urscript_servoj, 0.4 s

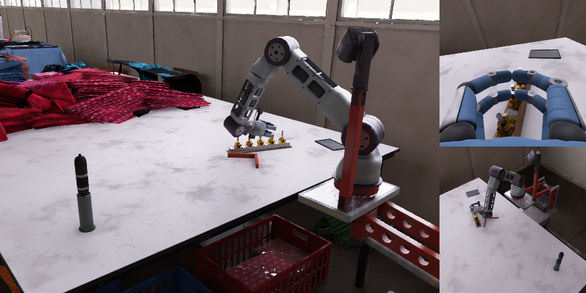R joints -16 46 109 -71 83 -107, 829 -100 99, 3 -97 -24, -99 0 -12, 0, tips 18 -8 130, 18 6 130, -18 9 131, -18 -10 131. Torso joints 297. Base. Camera -368 1283 635, 71 -63 -33, -66 -75 2
servoj([-0.2730, 0.7988, 1.9085, -1.2433, 1.4457, -1.8724])
rq_move(255)
set_thumb([0.018, -0.008, 0.130])
set_index([0.018, 0.006, 0.130])
set_middle([-0.018, 0.009, 0.131])
set_ring([-0.018, -0.010, 0.131])
set_torso([0.297])
set_base([0.000, 0.000, 0.0000])

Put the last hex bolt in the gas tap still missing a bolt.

servoj([-0.2731, 0.8117, 1.9060, -1.2436, 1.4403, -1.8626])
rq_move(254)
set_middle([-0.018, 0.007, 0.129])
set_ring([-0.018, -0.007, 0.129])
set_base([0.000, 0.000, 0.0001])
